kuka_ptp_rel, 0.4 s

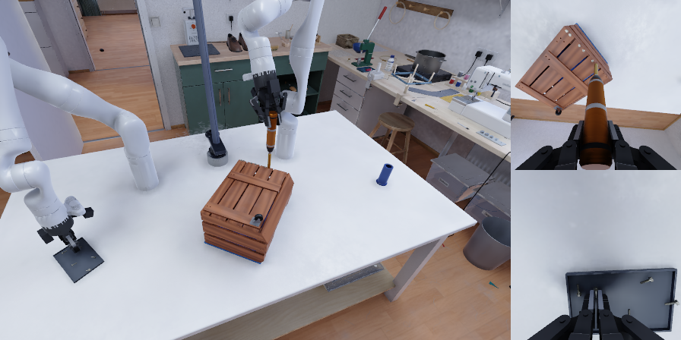R joints -68 42 -35 122 48 31 115, 327 -575 28, 0 0 -100, 88 47 0, 2. L joints 45 -9 -16 109 26 70 104, 311 127 371, 48 6 -88, -14 99 -1, 31. Camera 1016 -216 807, -71 29 -64, 36 93 3

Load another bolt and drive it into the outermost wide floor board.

R: GRIP(1.5)
L: GRIP(1.1)
